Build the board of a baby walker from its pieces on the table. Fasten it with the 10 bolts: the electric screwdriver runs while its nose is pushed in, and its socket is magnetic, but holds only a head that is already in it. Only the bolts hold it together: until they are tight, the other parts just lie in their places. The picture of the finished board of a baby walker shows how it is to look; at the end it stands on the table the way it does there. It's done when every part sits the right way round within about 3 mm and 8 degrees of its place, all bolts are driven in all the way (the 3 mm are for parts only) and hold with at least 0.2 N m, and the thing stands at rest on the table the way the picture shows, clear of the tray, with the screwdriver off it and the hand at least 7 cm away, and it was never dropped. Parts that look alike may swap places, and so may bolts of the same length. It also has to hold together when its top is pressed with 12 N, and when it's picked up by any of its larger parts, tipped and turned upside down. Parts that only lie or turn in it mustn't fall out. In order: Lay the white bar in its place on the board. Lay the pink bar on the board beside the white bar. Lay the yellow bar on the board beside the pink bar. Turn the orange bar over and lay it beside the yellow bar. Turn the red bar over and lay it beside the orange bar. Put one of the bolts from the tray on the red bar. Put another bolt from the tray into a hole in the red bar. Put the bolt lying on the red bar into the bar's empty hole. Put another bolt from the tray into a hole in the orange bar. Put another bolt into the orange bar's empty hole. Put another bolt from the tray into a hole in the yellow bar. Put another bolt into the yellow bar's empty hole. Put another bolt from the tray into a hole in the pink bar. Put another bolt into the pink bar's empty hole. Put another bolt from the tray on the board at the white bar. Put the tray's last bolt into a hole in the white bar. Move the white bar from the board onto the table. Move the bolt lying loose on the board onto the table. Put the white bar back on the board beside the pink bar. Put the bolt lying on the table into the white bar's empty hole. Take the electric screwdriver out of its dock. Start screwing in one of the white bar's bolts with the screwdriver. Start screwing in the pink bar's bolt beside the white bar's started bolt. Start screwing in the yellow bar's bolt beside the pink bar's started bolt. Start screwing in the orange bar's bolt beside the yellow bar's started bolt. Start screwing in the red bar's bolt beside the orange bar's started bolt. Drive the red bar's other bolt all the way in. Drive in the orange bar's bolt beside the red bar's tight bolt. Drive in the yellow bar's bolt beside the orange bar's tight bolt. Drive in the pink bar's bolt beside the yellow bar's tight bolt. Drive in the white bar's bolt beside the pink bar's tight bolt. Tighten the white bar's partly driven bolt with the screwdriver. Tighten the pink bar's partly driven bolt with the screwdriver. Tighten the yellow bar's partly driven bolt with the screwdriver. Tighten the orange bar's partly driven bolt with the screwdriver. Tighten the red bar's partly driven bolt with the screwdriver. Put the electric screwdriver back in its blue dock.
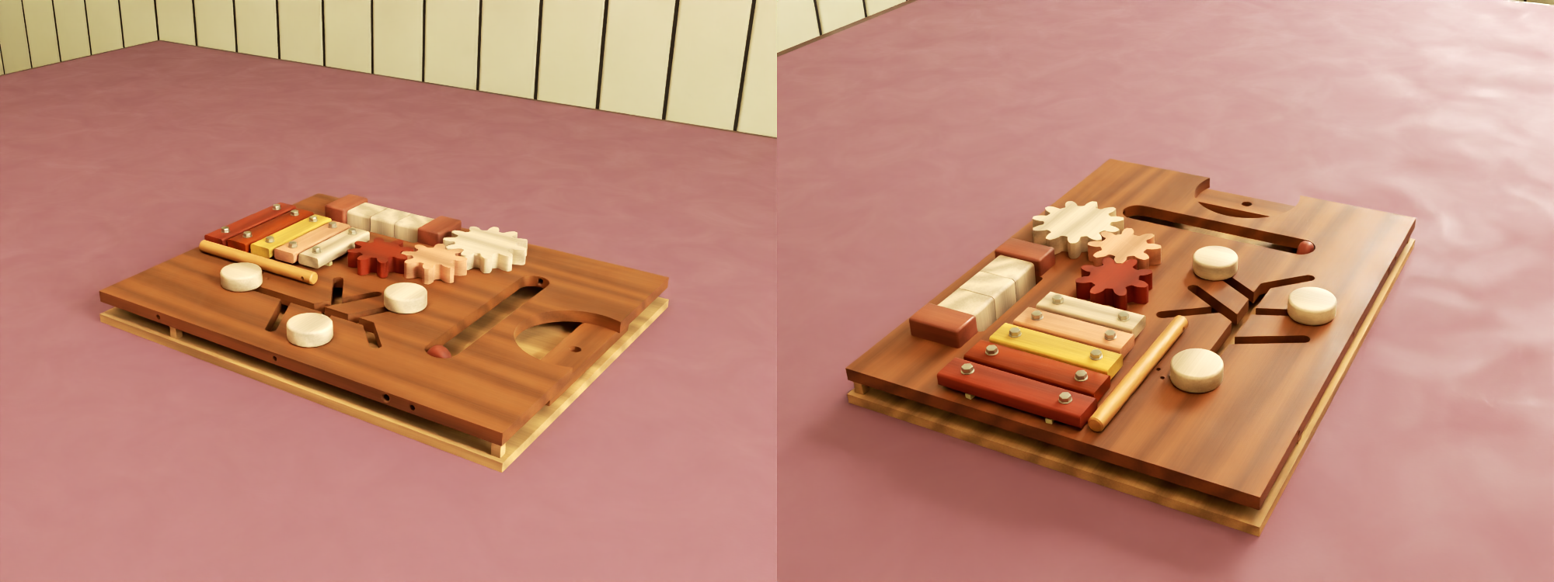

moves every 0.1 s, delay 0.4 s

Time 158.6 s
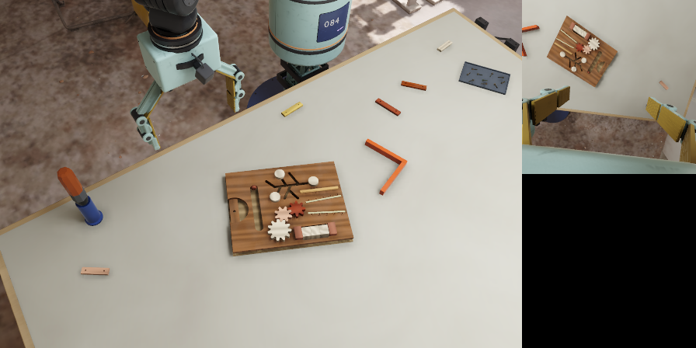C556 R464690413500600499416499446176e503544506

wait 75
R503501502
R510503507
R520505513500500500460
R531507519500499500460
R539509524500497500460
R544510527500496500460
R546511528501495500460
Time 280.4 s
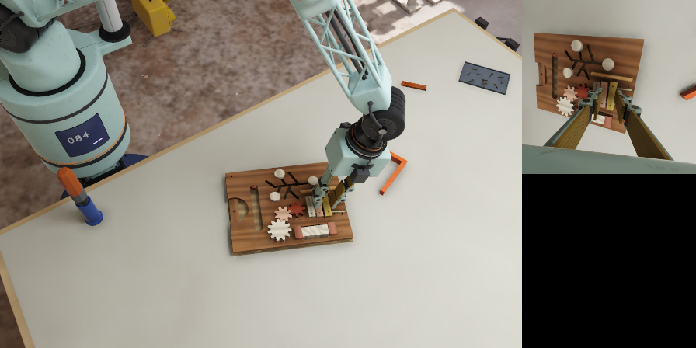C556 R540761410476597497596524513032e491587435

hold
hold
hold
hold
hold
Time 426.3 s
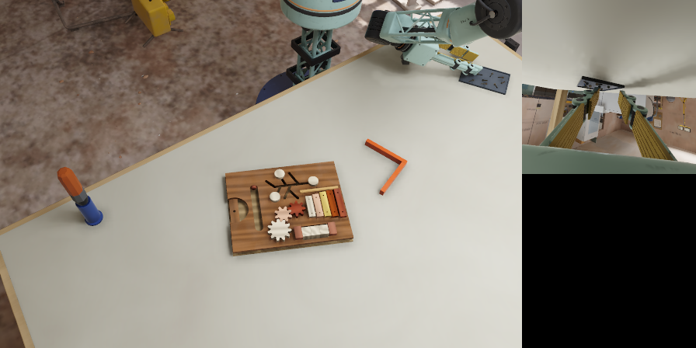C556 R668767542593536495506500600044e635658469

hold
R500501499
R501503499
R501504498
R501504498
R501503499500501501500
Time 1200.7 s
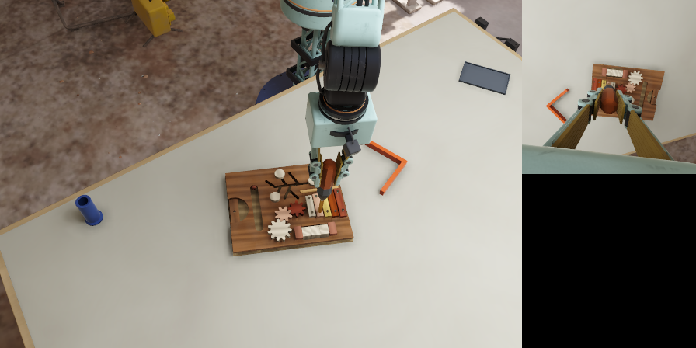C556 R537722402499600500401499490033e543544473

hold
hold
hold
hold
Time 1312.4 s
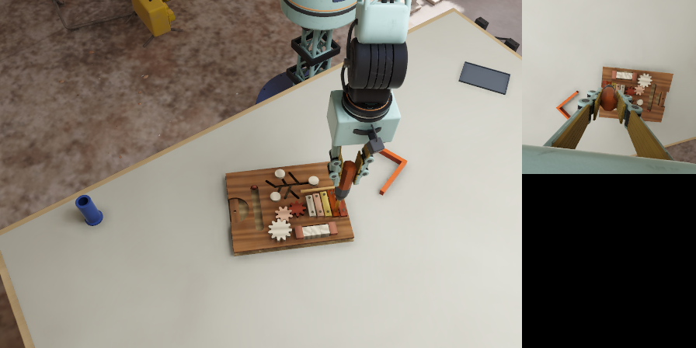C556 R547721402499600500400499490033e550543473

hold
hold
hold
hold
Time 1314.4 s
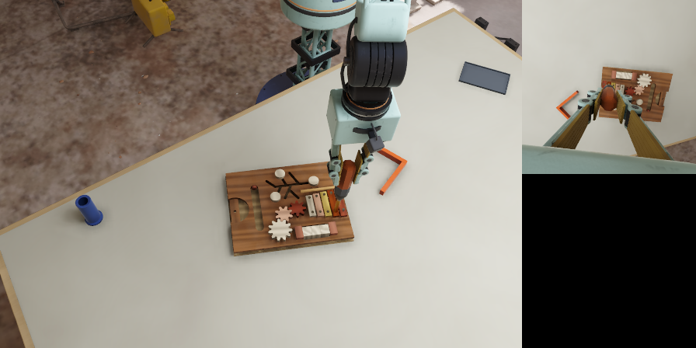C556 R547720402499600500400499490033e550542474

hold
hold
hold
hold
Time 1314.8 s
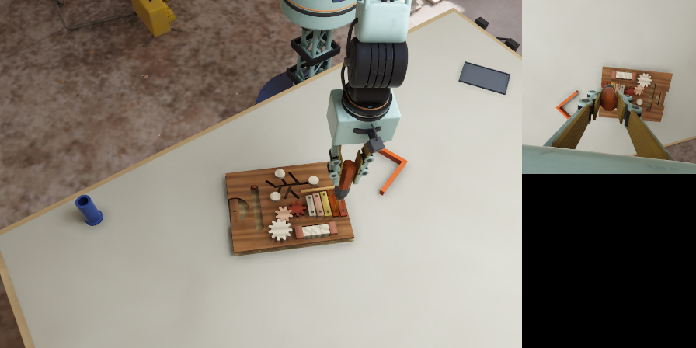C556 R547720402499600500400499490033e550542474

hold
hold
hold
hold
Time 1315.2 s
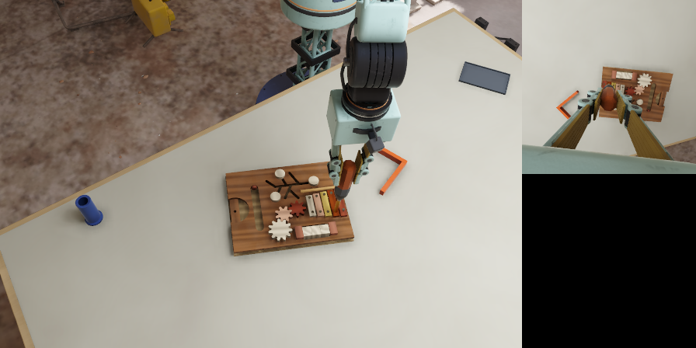C556 R547720402499600500400499490032e550542474

hold
hold
hold
hold
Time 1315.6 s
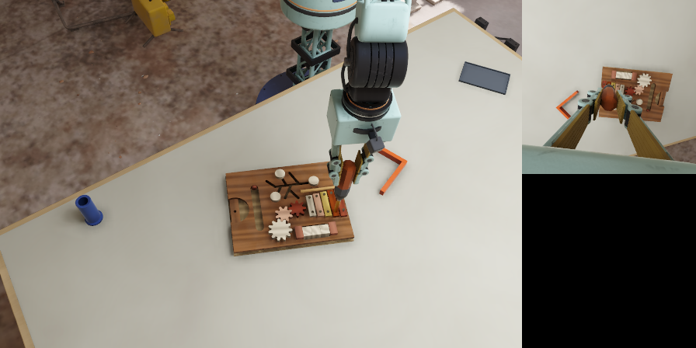C556 R547720402499600500400499490033e550542474

hold
hold
hold
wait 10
R500499501
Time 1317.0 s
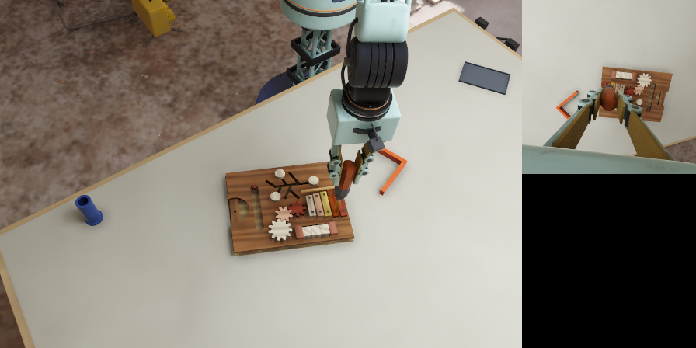C556 R547720402499600500400499490033e550542474

R501494501
R504489501
R509489501
R514494500
R512499500
R508499501
R503500501
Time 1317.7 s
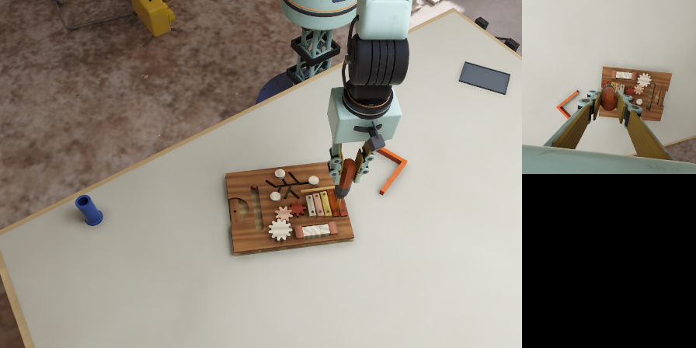C556 R548718402499600500400499490033e550541475

hold
hold
hold
hold
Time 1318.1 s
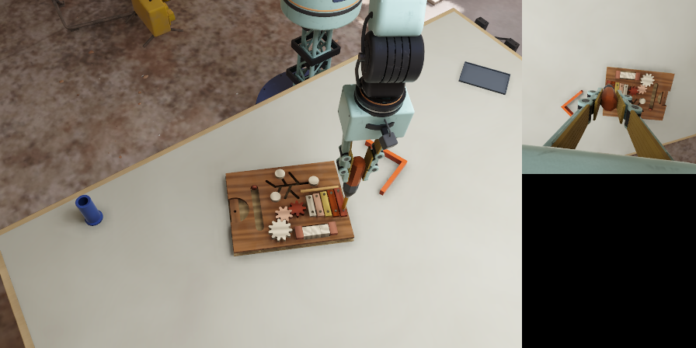C556 R552717403498600500401498490033e554540475

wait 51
R499499500
R498499500500500499500
R499500500
R500501500
R500502500
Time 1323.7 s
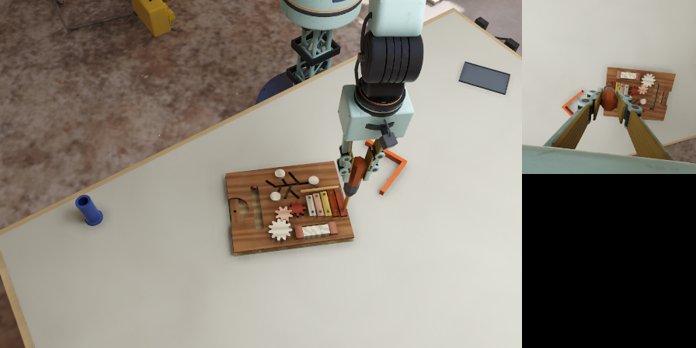C556 R553718403499600500400499490033e554540475

R500502500
R500502500
R500502500500495500500
R500502500500487500500
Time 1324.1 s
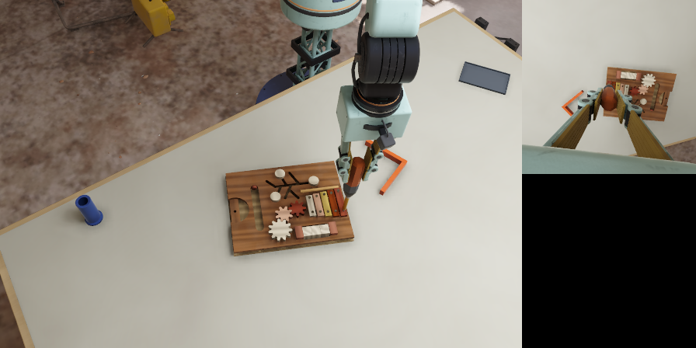C556 R552718403500600500400500490033e553541475

R500501501501482499500
R500501501501481499500
R500500501501481499500
R500500501501481500500
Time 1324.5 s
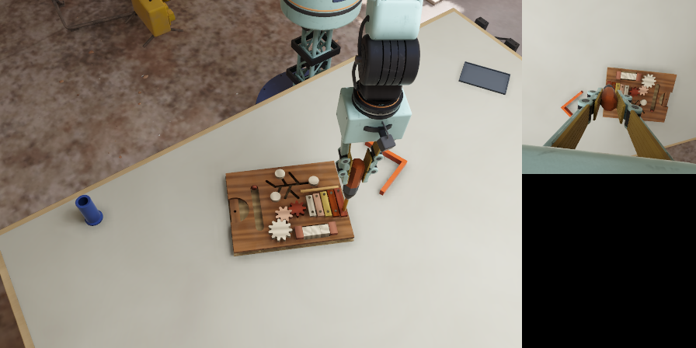C556 R552719402499600500401499488033e553541474

R500499500501486500500
hold
R500498500500499499500
R500499500
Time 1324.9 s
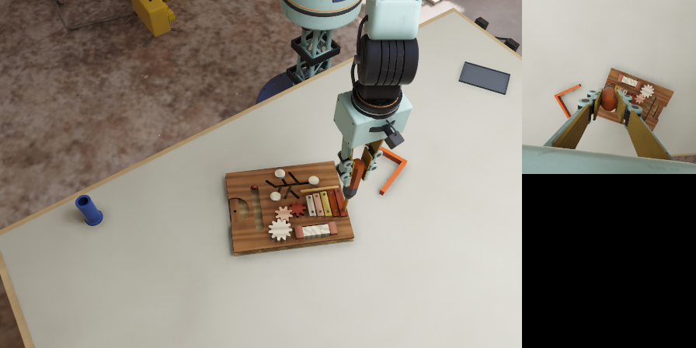C556 R552719402500600499408499462033e553541474

hold
hold
R500499500500505500500
R500499500500512500500
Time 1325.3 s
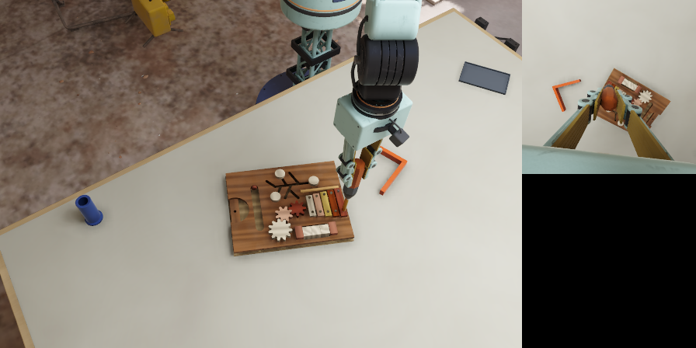C556 R552719402500600500413500451033e553541474

R500500500500517500500
R500500500500519500500
R500500500500520500500
R500500500500519500500
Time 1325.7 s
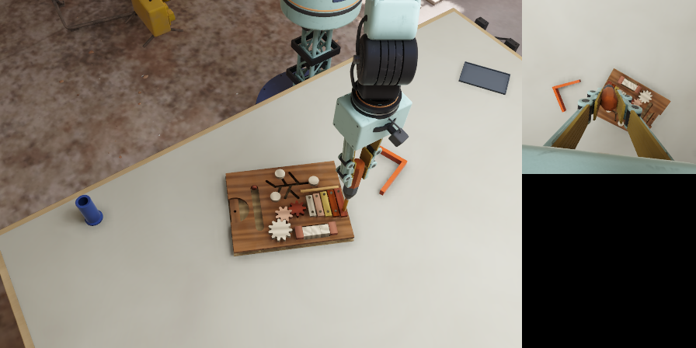C556 R552719402500600499412500453033e552541474

R500500500500514500500
hold
hold
R500499500500500500500
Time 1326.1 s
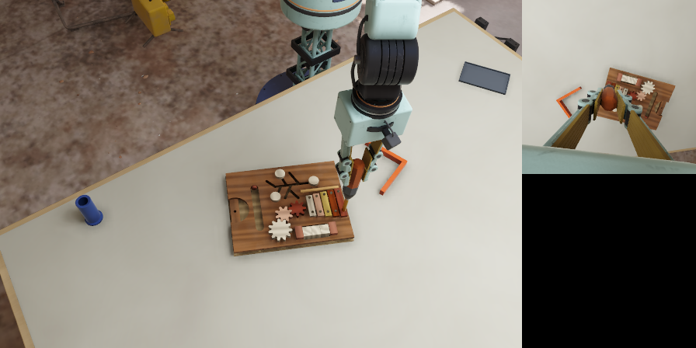C556 R552719402500600499403499477033e553541474

hold
hold
hold
hold
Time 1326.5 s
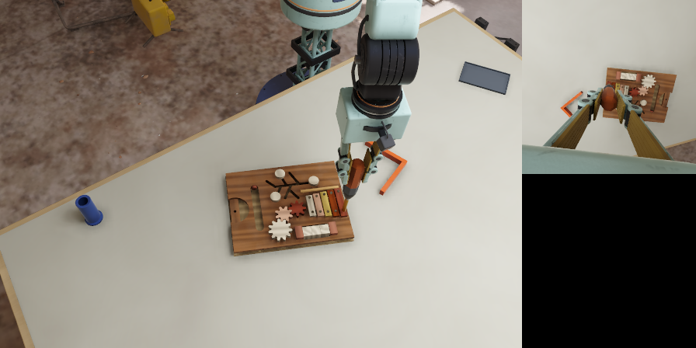C556 R552719402499600499401499490033e553541474

hold
hold
hold
hold
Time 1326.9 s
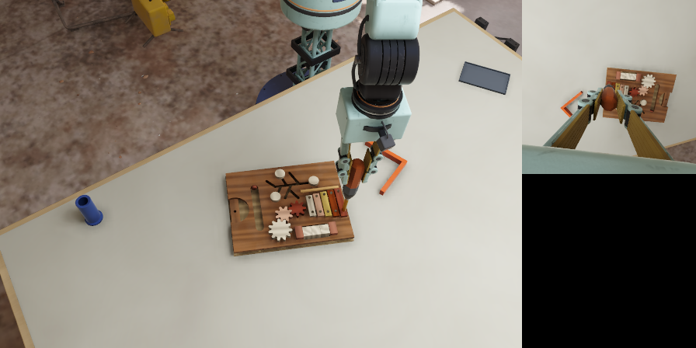C556 R552719402499600500401499490033e553541474

hold
hold
hold
R500500500
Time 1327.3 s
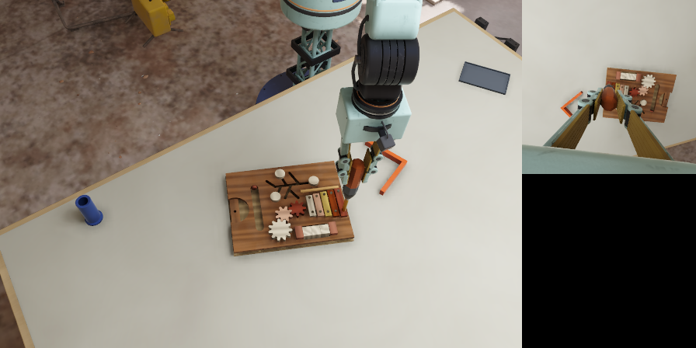C556 R552719402499600499401499490033e553541474

R501501500
R500502500
R500503500
hold
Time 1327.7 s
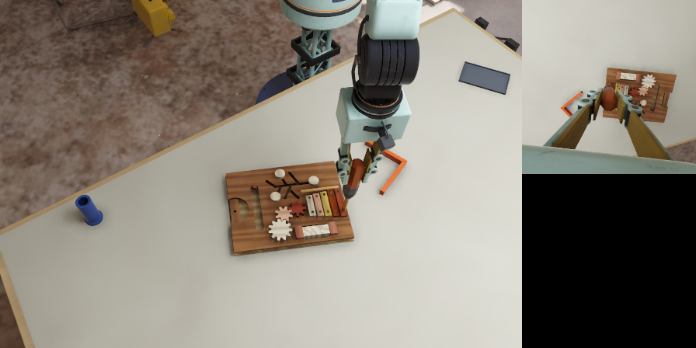C556 R552719402499600499401499490033e553541474

hold
R500503501
hold
hold
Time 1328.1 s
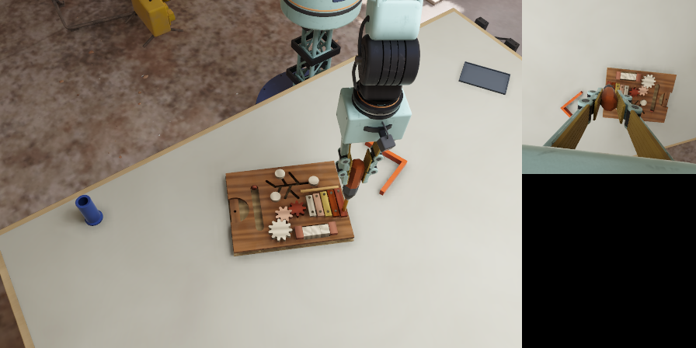C556 R552720402499600500401499490033e553541474

R500502500
hold
R500503500
hold
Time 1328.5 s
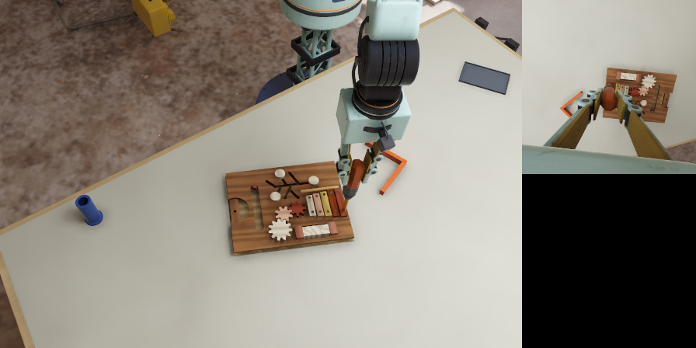C556 R552720402499600499401499490033e553542474

R499503500
R500503500
hold
hold
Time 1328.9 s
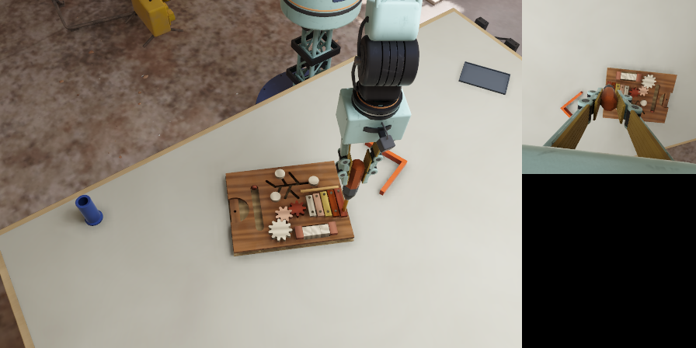C556 R552720402500600499401500490033e553542474

hold
hold
R500503500
hold
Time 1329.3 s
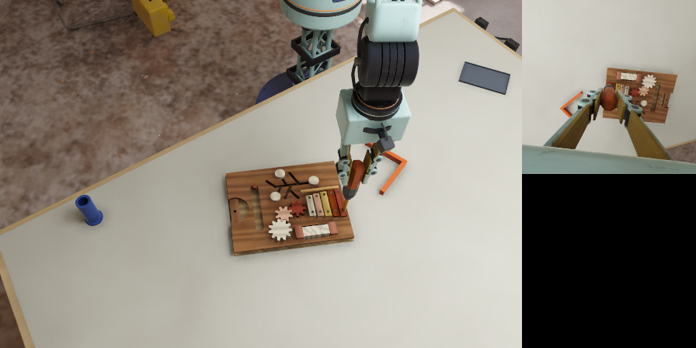C556 R552720402499600500401499490033e553542474

hold
R500503500
hold
hold
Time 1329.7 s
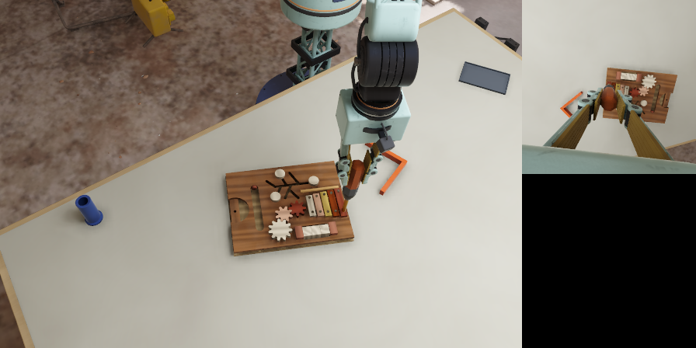C556 R552720402499600500401499490033e553542474

R500503500
hold
hold
hold
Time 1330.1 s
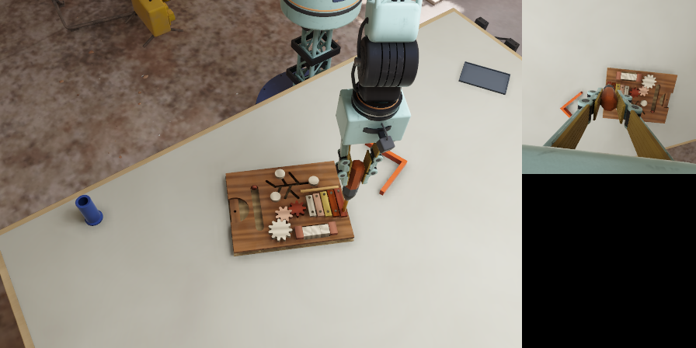C556 R552721402499600500401499490033e553542474

R500503501
hold
hold
hold
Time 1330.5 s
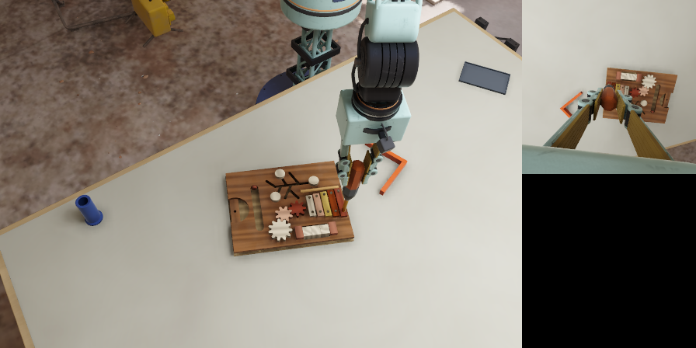C556 R552721402499600500401499490033e553542473

R500501500
R500499500
hold
hold
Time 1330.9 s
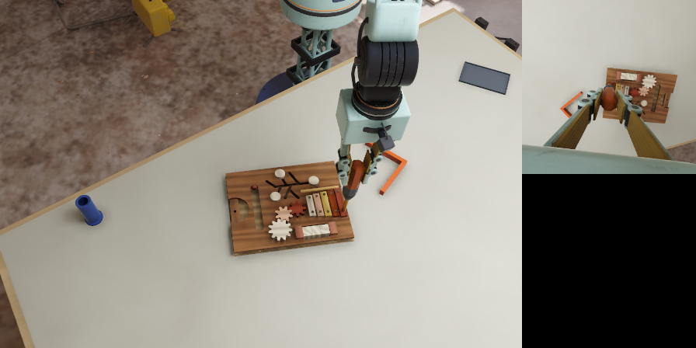C556 R552721402499600499401499490033e553542474

hold
hold
R500500500
hold
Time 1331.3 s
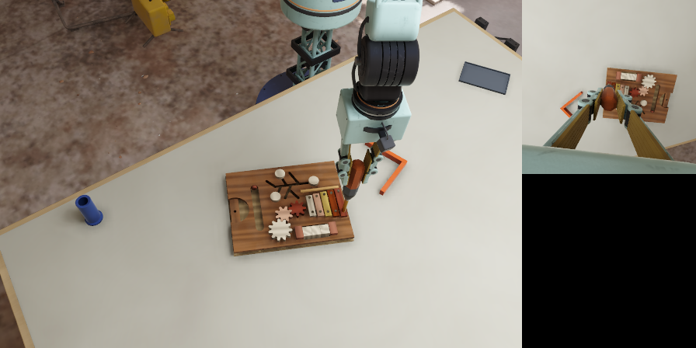C556 R552720402499600499401499490033e553542474

R500499500
hold
hold
R500500500
hold
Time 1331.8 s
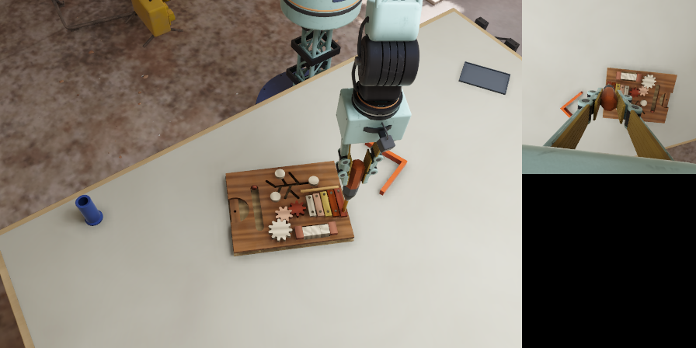C556 R552720402499600499401499490033e553542474

hold
hold
hold
hold
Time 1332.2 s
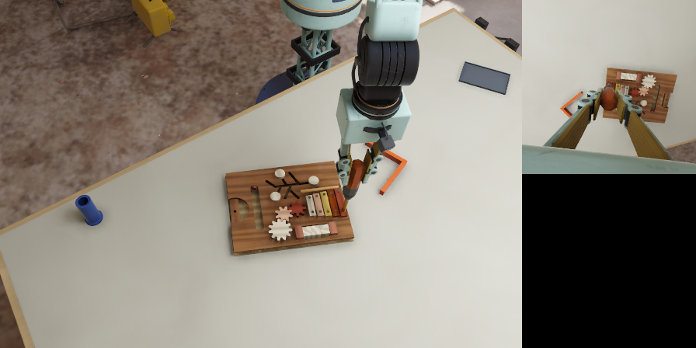C556 R552720402499600499401499490033e553542474

hold
hold
hold
hold
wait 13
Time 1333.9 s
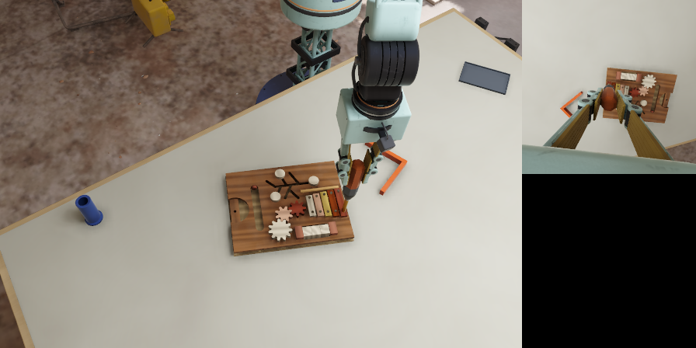C556 R552720402499600499401499490033e553542474

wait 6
R500498501
R499493502
R499489506
R498489514
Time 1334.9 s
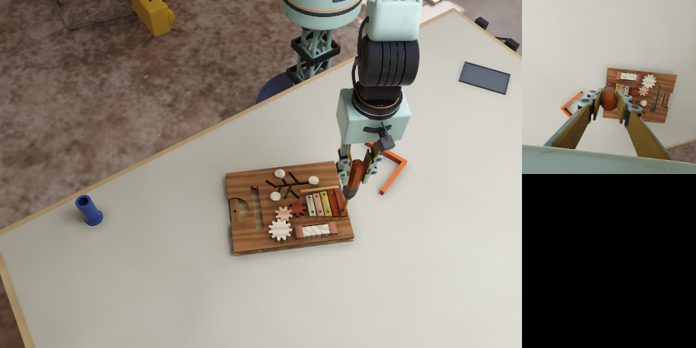C556 R552720402499600499401499490033e553542474

R497495521
R496498523
R496499522
R497499518
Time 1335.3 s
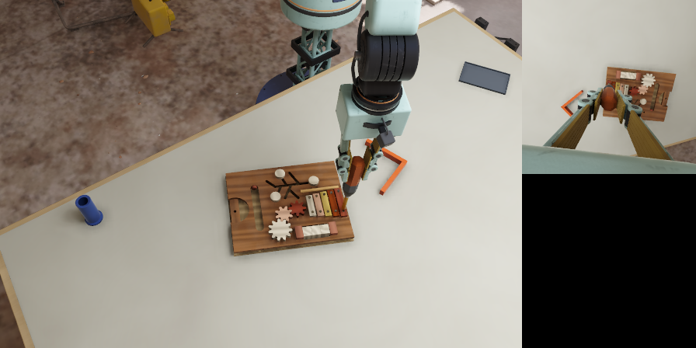C556 R552718404499600499401499490033e553540475

R498499514
R499499510
R500500507
R500500503
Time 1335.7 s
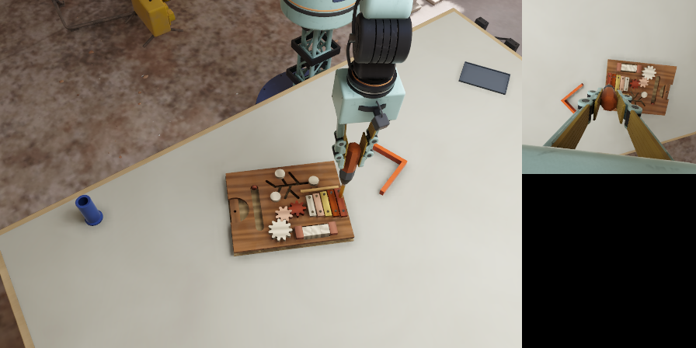C556 R551717413499600498401499490033e552535479

hold
hold
R500499500
hold
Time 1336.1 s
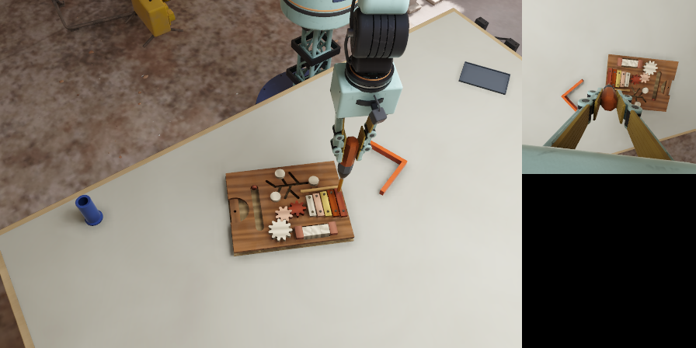C556 R550718417499600499401499490033e551533480

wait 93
R499499501
R498499503499500499500
hold
R499499502
R501500500
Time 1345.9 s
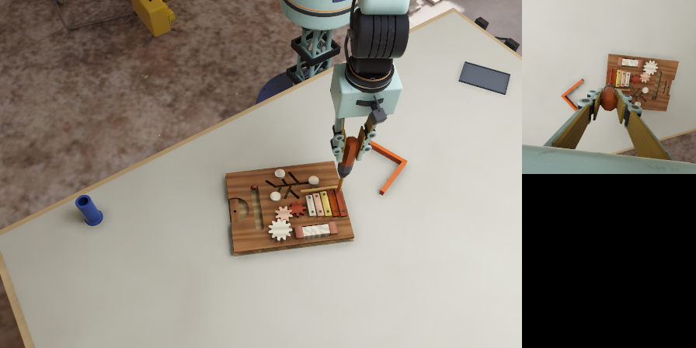C556 R550718417499600499401499490033e551533480

R501501500
R500500500
R500500500
R500501500500494500500
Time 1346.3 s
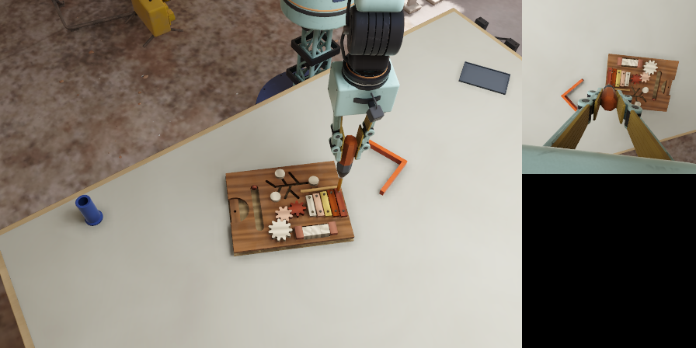C556 R549718418500600498401500490033e550533480

R500501500500486500500
R500500500500482500500
R500500500500481500500
R500499500500481500500
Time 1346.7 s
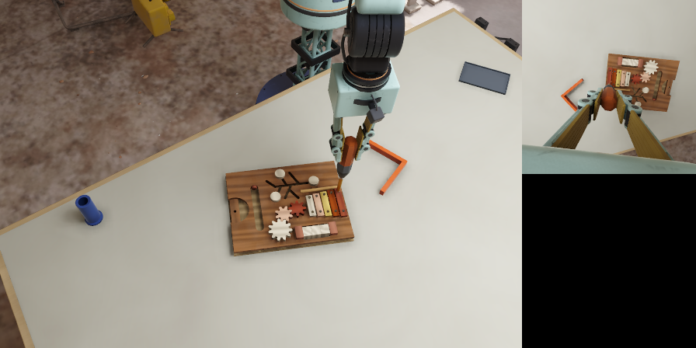C556 R550719418500600499401500489033e551533480

R500499500500481500500
R500499500500487500500
hold
R500498500500499500500
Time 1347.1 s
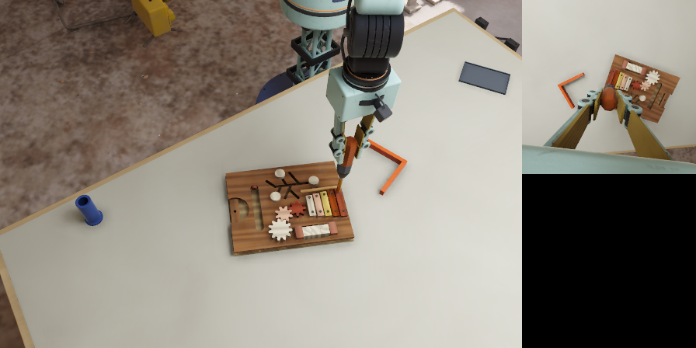C556 R550719417500600498407500464033e551534480

R501499500500500500500
R501500499500506500500
R500501499500514500500
R500501500500519500500
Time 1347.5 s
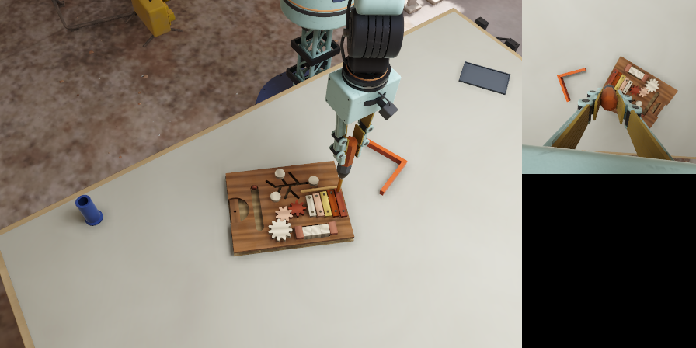C556 R550719418500600499413500451033e550534480

R500501500500519500500
R500500500500519500500
R500500500500519500500
R500500500499513500500
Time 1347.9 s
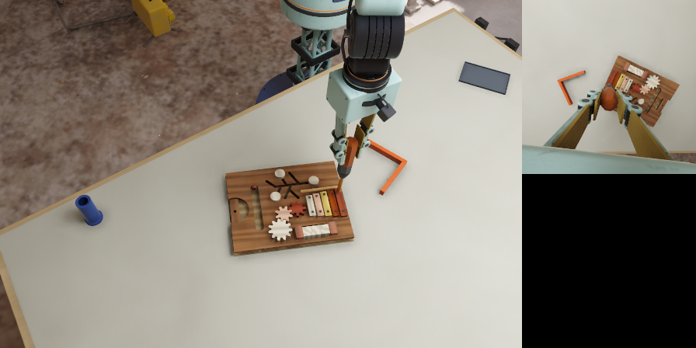C556 R550719417500600499409500459033e551534480

hold
R500499500
R500499500500500500500
hold
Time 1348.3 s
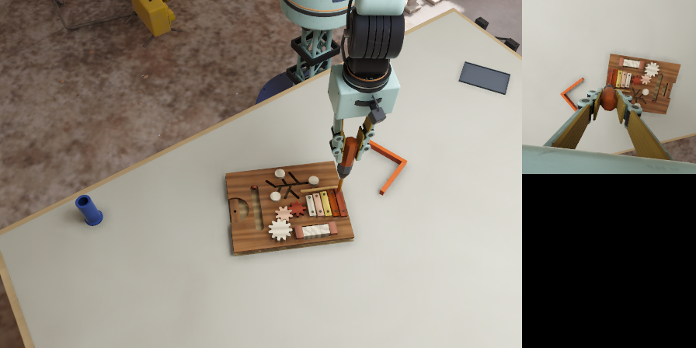C556 R550719417500600499401500488033e551534480

hold
hold
hold
hold
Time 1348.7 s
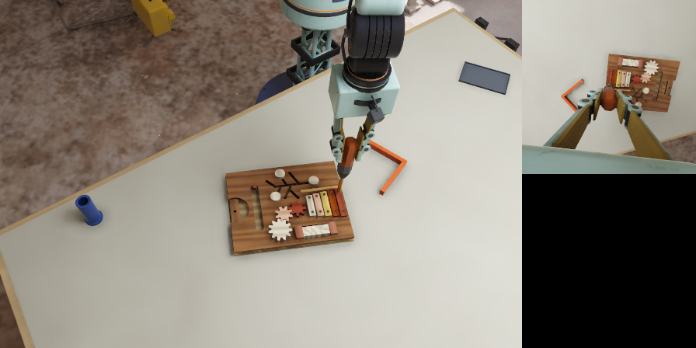C556 R550719417500600498401500490033e551534480

hold
hold
hold
hold
